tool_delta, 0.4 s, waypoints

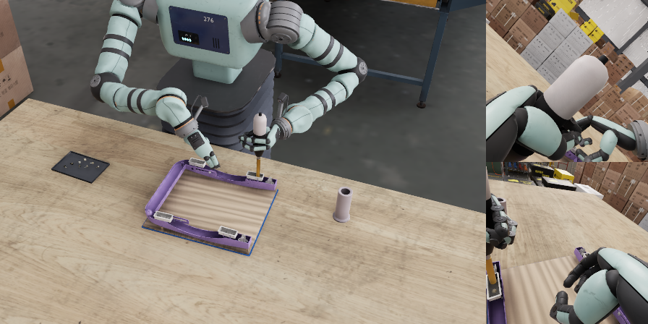R -68 994 1181, 40 89 23, 36 8 -93, 2, tips 15 29 91, 15 51 92, 5 36 62. L 3 941 1214, -99 -3 -14, -14 -4 99, 0, tips 13 -31 102, 17 -37 103, 4 -35 101. Base. Camera 1132, 0 64 77, 100 -1 0

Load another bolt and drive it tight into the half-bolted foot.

R500500500500500500501t500500500i500500500m500500500 L500500500500499500500t507482493i497520487m500500500
